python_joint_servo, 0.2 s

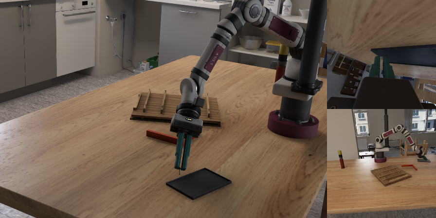R joints -60 59 89 86 42 16, 156 560 39, -27 72 -64, -83 -51 -21, 6. Camera -309 1556 567, 44 -84 -32, -87 -49 6
arm.servo_j([-1.049, 1.030, 1.561, 1.506, 0.739, 0.271])
arm.gripper.move(0.006)

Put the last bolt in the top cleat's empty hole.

arm.servo_j([-0.960, 0.993, 1.558, 1.341, 0.698, 0.214])
arm.gripper.move(0.003)
